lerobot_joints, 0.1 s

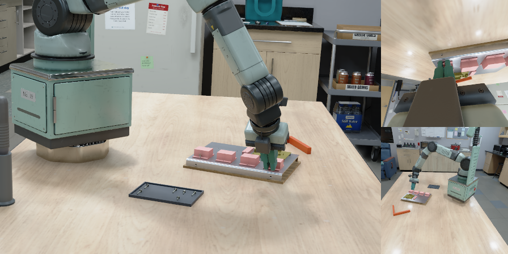R joints -17 66 5 82 40 42 51, 472 270 47, -21 47 -86, -90 -44 -2, 6. Camera 1439 -890 502, -71 66 -24, 67 74 4
{"j1.pos": -17.3, "j2.pos": 66.4, "j3.pos": 5.4, "j4.pos": 81.6, "j5.pos": 40.1, "j6.pos": 42.1, "j7.pos": 50.8, "grip.pos": 6}

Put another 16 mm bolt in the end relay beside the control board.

{"j1.pos": -17.2, "j2.pos": 66.8, "j3.pos": 5.5, "j4.pos": 81.4, "j5.pos": 40.2, "j6.pos": 41.9, "j7.pos": 50.7, "grip.pos": 0}
